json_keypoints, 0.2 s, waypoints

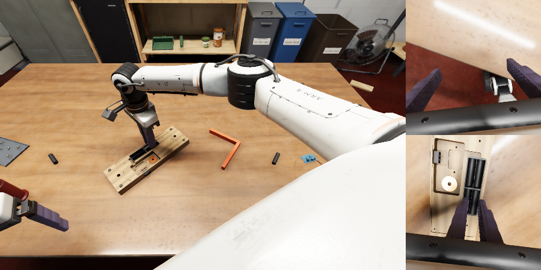R 576 -71 40, 0 2 -100, 97 26 0, 19. L 400 266 84, 0 0 -100, -1 -100 0, 128. Base. Head -30 50. Camera 137 -38 554, 56 -32 -77, -50 -87 0
{"right": {"points": [576.7, -72.9, 160.0, 557.5, -75.9, 40.0, 595.1, -65.8, 40.1]}, "left": {"points": [399.4, 266.7, 204.5, 399.3, 192.2, 84.8, 400.2, 340.2, 84.2]}, "base": [0.0, 0.0, 0.000], "head": [-0.524, 0.874]}

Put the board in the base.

{"right": {"points": [576.3, -71.5, 170.0, 557.2, -74.5, 50.0, 594.7, -64.4, 50.1]}}
